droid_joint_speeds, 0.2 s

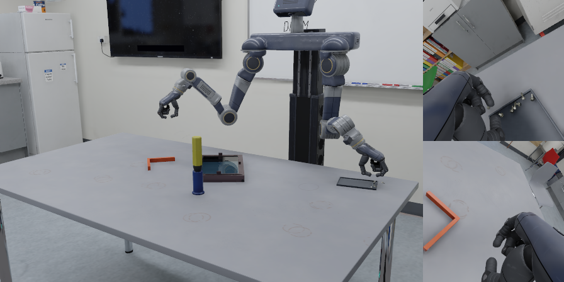R joints 59 30 -20 105 12 -96 2, 423 -489 188, 0 0 -100, 82 -57 -1, 8, tips 17 30 107, 18 63 108, 7 43 74, -10 40 66, -21 39 60. L joints 72 -1 -40 103 -39 -87 68, 297 473 29, -1 7 -100, 22 -97 -7, 6, tips 18 -32 106, 18 -62 108, 6 -43 74, -10 -40 66, -22 -39 59. Torso joints 586. Base. Camera 1988 941 602, -78 -58 -24, -59 80 -2

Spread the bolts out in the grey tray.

[0.00, 0.00, 0.00, 0.00, 0.00, 0.00, 0.00, 0.91, 0.000, 0.000, 0.000, 0.000, 0.000, 0.000, 0.000, 0.000, 0.000, 0.000, 0.000, 0.000, 0.000, 0.000, 0.000, -0.02, 0.06, -0.01, -0.10, 0.03, 0.01, 0.06, 0.94, 0.000, 0.000, 0.000, 0.000, 0.000, 0.000, 0.000, 0.000, 0.000, 0.000, 0.000, 0.000, 0.000, 0.000, 0.000, 0.000, 0.000, 0.000, 0.00]
